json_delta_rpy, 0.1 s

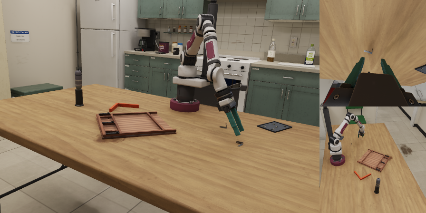R 321 409 54, -2 50 -87, -100 -4 0, 50. Camera 1334 661 406, -82 -51 -26, -54 84 5

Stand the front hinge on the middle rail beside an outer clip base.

{"arm": {"position": {"x": 0.4, "y": 0.9, "z": -7.3}, "grip": 0.38}}
